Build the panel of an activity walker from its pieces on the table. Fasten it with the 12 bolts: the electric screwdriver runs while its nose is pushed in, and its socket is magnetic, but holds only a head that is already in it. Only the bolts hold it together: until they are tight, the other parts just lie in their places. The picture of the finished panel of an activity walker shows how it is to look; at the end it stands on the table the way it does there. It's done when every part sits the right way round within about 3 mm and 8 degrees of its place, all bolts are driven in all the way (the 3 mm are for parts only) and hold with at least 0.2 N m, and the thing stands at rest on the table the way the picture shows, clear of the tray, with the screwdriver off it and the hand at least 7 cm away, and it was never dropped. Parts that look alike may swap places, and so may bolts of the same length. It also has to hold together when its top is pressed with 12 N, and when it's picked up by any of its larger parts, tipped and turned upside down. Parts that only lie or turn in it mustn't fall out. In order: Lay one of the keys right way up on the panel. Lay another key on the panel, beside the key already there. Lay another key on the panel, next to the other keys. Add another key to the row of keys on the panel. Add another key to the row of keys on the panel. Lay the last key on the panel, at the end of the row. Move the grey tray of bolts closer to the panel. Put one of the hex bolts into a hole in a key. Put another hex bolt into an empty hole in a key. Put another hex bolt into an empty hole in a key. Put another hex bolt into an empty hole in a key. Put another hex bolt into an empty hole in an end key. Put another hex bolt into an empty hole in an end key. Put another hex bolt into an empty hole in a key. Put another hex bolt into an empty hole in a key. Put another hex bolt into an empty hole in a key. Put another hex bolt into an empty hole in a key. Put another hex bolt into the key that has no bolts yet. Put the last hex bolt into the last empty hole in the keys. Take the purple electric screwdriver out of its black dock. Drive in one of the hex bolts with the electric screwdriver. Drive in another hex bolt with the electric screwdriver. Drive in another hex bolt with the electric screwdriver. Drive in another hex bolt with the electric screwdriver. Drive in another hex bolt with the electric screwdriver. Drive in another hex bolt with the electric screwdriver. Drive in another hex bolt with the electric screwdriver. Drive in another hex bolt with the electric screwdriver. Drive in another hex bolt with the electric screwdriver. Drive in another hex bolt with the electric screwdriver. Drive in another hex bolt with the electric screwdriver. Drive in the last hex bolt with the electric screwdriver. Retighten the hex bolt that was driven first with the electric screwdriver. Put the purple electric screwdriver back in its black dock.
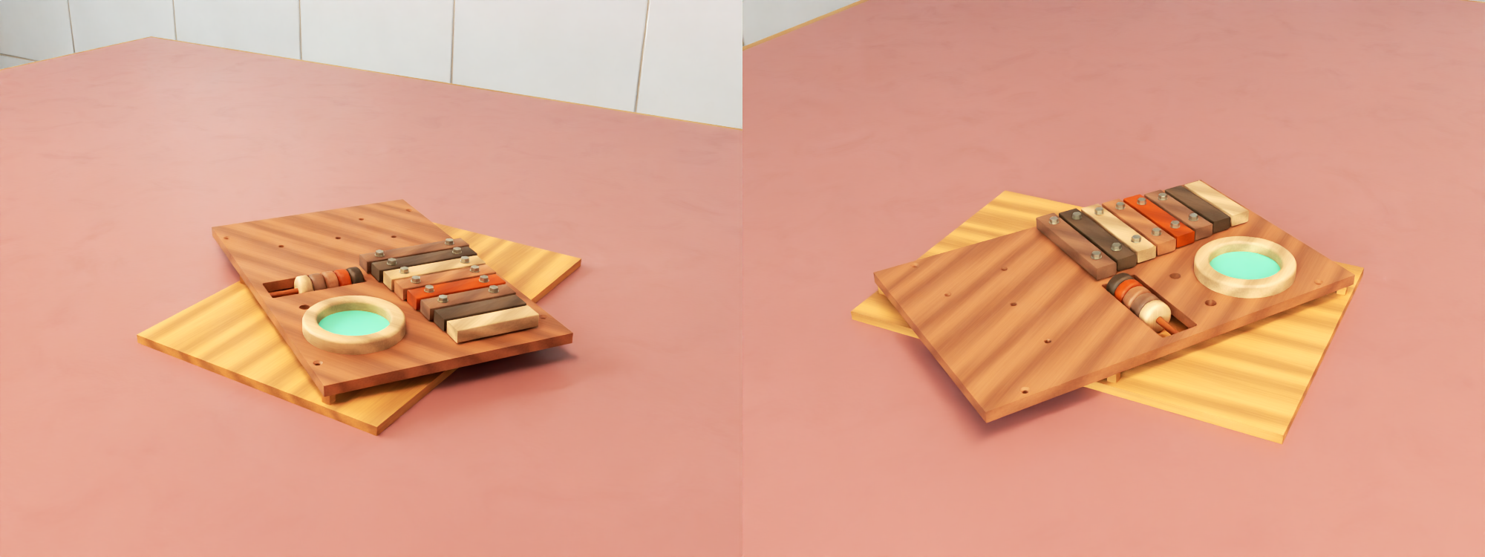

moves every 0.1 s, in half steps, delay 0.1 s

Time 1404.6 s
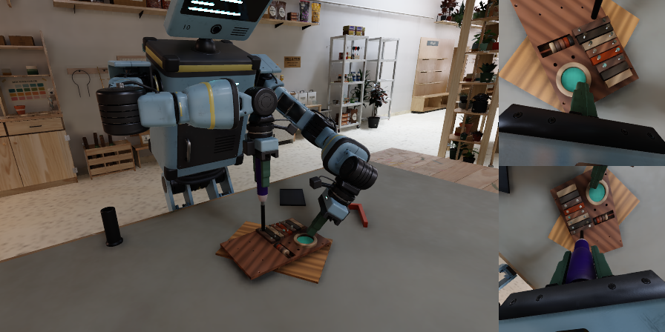C518 R506569426501600500538499408035e433514402 L539607423447584506512500599000e560548495

hold
hold
hold
hold
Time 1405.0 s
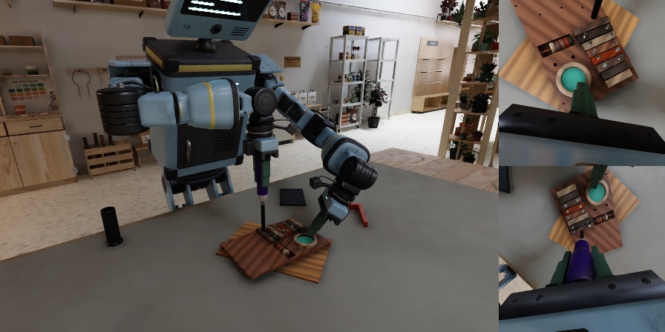C518 R506569426501600500538499408035e433514402 L539607423447584506512500599000e560548495

hold
hold
hold
hold
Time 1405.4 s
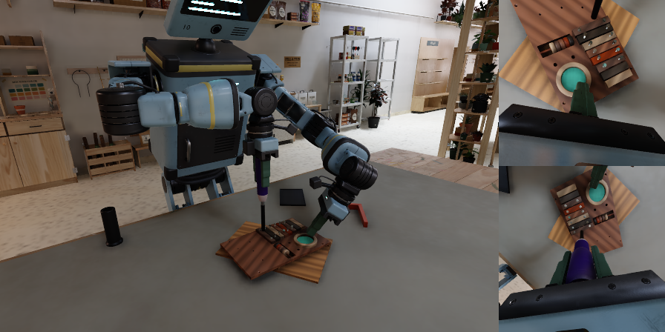C518 R506569426501600500538499408035e433514402 L539607423447584506512500599000e560548495

hold
hold
hold
hold
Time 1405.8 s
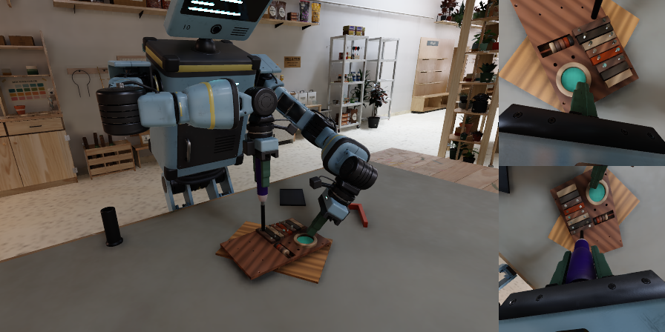C518 R506569426501600500538499408035e433514402 L539607423447584506512500599000e560548495

hold
hold
hold
hold
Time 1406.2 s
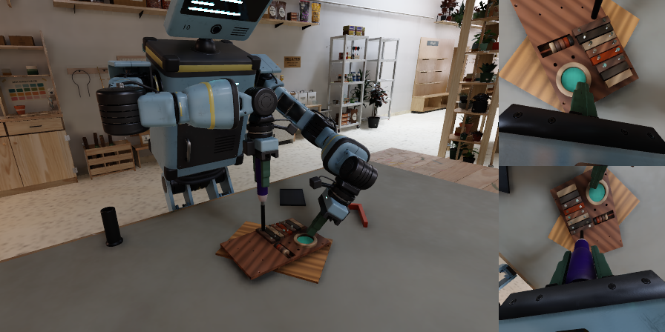C518 R506569426501600500538499408035e433514402 L539607423447584506512500599000e560548495

hold
hold
hold
hold
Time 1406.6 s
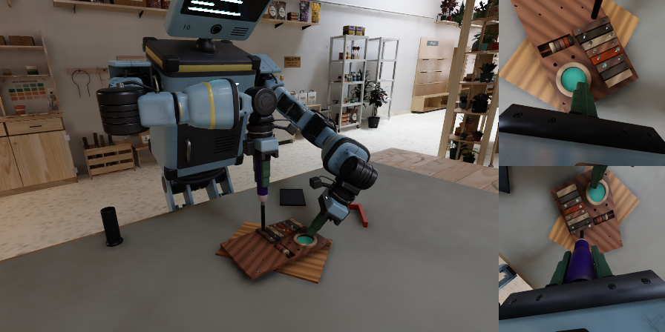C518 R506569426501600500538499408035e433514402 L539607423447584506512500599000e560548495

hold
hold
hold
hold
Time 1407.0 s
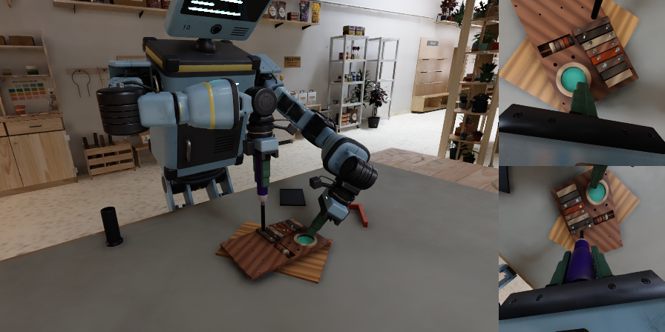C518 R506569426501600500538499408035e433514402 L539607423447584506512500599000e560548495

hold
hold
hold
hold
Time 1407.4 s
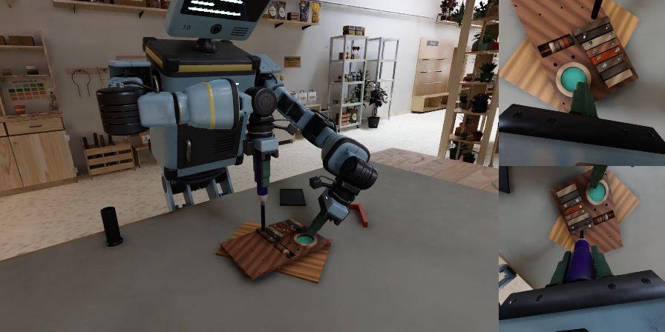C518 R506569426501600500538499408035e433514402 L539607423447584506512500599000e560548495

hold
hold
hold
hold
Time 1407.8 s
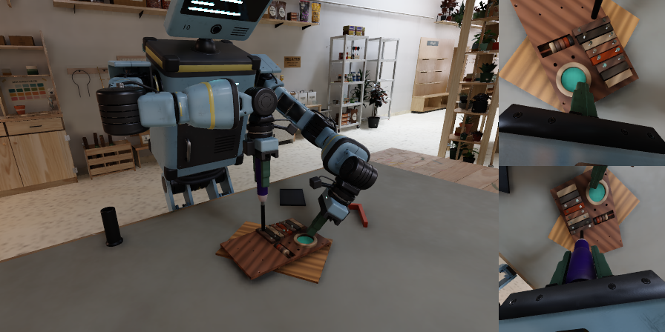C518 R506569426501600500538499408035e433514402 L539607423447584506512500599000e560548495

R503498495500502500500
R507500489
R510500484500504500500
R510500484
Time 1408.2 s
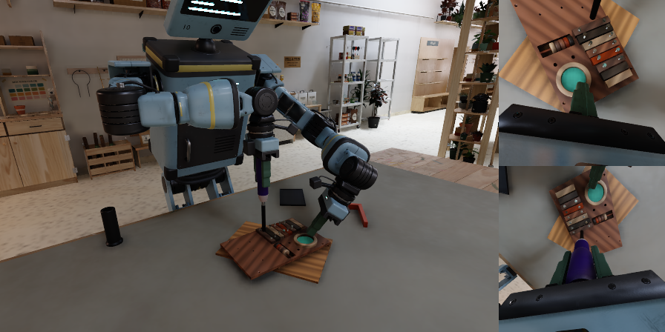C518 R507569425501600500537499407035e433514402 L539607423447584506512500599000e560548495

R509500485500502500500
R507500489500502500500
R503498495
hold
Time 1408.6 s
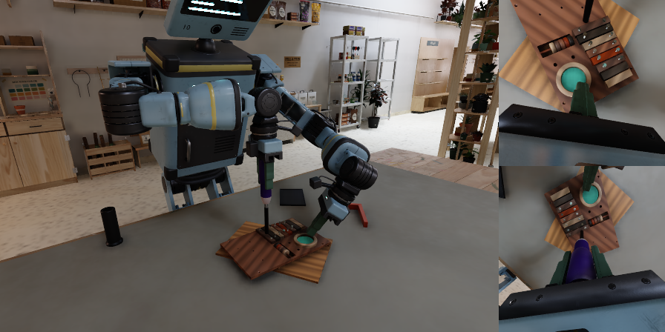C518 R508569423501600500535499406035e434514402 L539607423447584506512500599000e560548495

hold
hold
hold
hold
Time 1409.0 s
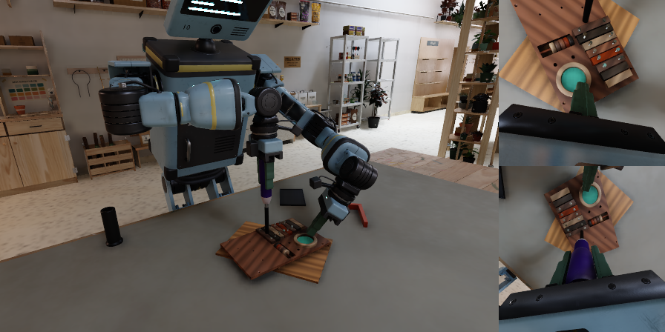C518 R508569423501600500535499406035e434514402 L539607423447584506512500599000e560548495

hold
hold
hold
hold
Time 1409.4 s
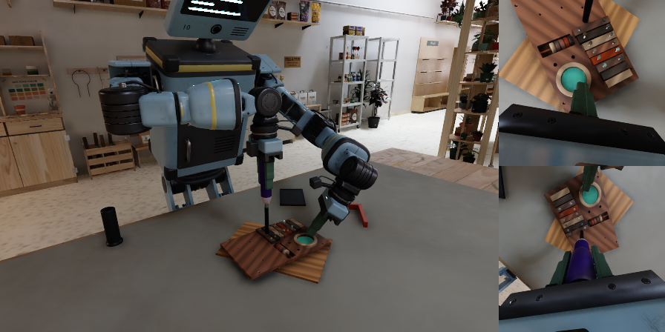C518 R508569423501600500535499406035e434514402 L539607423447584506512500599000e560548495

hold
hold
hold
hold
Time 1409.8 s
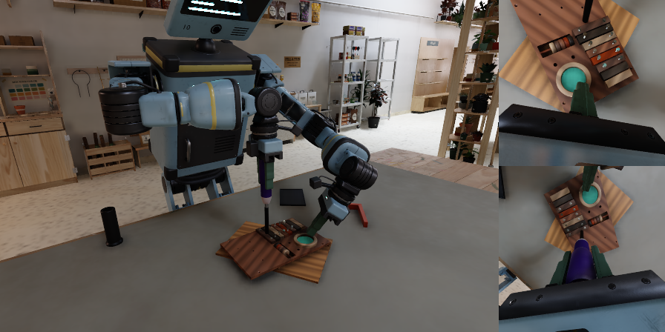C518 R508569423501600500535499406035e434514402 L539607423447584506512500599000e560548495

hold
hold
hold
hold
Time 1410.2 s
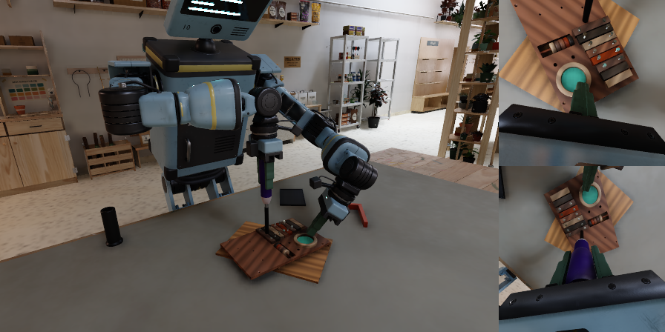C518 R508569423501600500535499406035e434514402 L539607423447584506512500599000e560548495

hold
hold
hold
hold
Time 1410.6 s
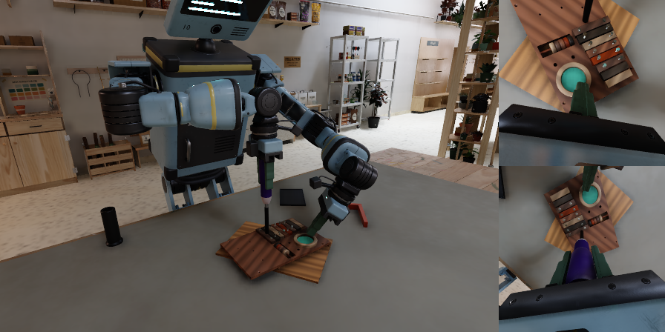C518 R508569423501600500535499406035e434514402 L539607423447584506512500599000e560548495

hold
hold
hold
hold
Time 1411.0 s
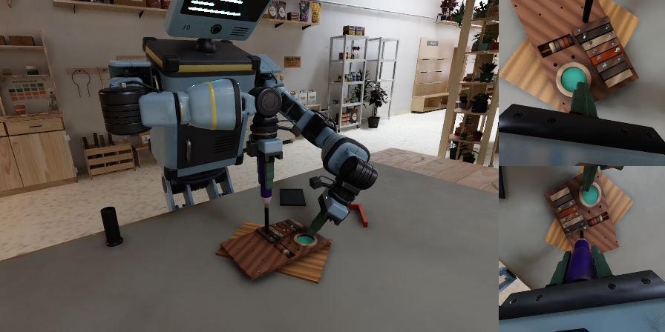C518 R508569423501600500535499406035e434514402 L539607423447584506512500599000e560548495

hold
hold
hold
hold
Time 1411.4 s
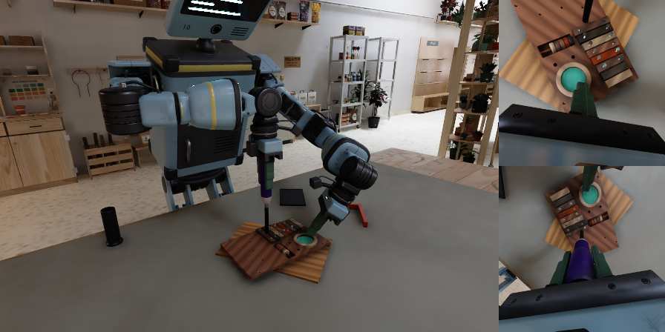C518 R508569423501600500535499406035e434514402 L539607423447584506512500599000e560548495

hold
hold
hold
hold
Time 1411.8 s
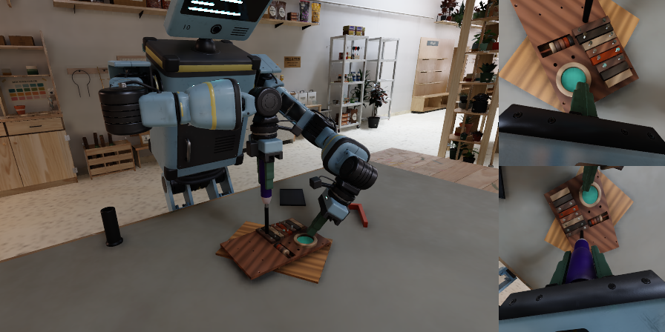C518 R508569423501600500535499406035e434514402 L539607423447584506512500599000e560548495

hold
hold
hold
hold
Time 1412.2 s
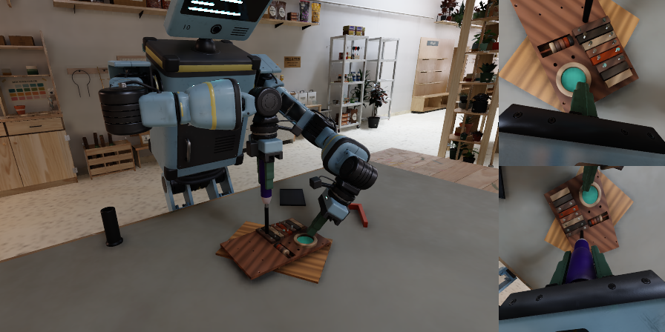C518 R508569423501600500535499406035e434514402 L539607423447584506512500599000e560548495

hold
hold
hold
hold
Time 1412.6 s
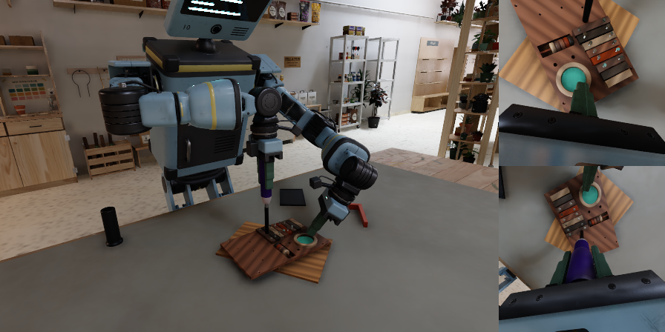C518 R508569423501600500535499406035e434514402 L539607423447584506512500599000e560548495

hold
hold
hold
hold
